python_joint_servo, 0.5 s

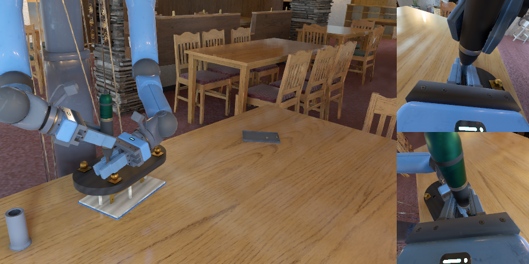R joints 12 12 93 63 -101 104, 526 -108 221, 11 86 -49, 99 -15 -4, 30. L joints -19 12 71 74 -57 95, 527 -126 140, 23 -93 -28, -97 -25 4, 14. Torso joints 724. Base. Camera 1291 -403 573, -74 55 -38, 58 81 3
right.servo_j([0.201, 0.216, 1.622, 1.093, -1.760, 1.817])
right.gripper.move(0.030)
left.servo_j([-0.331, 0.205, 1.238, 1.297, -0.992, 1.651])
left.gripper.move(0.014)
torso.move(0.724)
base.move(0.000, 0.000, 0.000)

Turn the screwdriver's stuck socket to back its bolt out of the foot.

right.servo_j([0.196, 0.217, 1.626, 1.080, -1.759, 1.799])
right.gripper.move(0.000)
left.servo_j([-0.349, 0.178, 1.269, 1.292, -0.917, 1.670])
left.gripper.move(0.000)
